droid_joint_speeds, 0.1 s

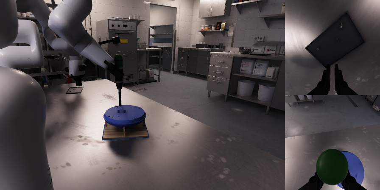R joints 47 2 16 126 -59 55 -69, 403 50 220, 71 -13 -70, -19 -98 -1, 33. L joints -88 12 47 136 -12 37 88, 386 605 69, 1 -2 -100, 87 49 -1, 10. Camera 101 -587 343, 54 79 -30, 83 -56 1

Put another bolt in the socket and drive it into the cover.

[-0.02, -0.04, -0.01, 0.04, 0.02, -0.09, -0.06, 1.00, 0.21, 0.19, -0.41, -0.24, -0.06, 0.03, 0.97, 0.89]
